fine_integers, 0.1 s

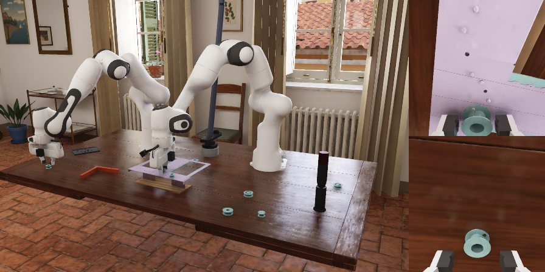R 563 -660 33, 0 0 -100, -8 100 0, 44. L 501 19 84, 0 0 -100, -98 -18 0, 35. Camera 1797 916 669, -85 -45 -27, -46 89 -1
56319,-66036,3326,-1303,31384,12,4445,50064,1918,8448,-24165,20069,-6,3543

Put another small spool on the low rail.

56301,-66039,3346,1171,31402,-73,4445,50061,1905,8470,-24164,20072,-10,3543
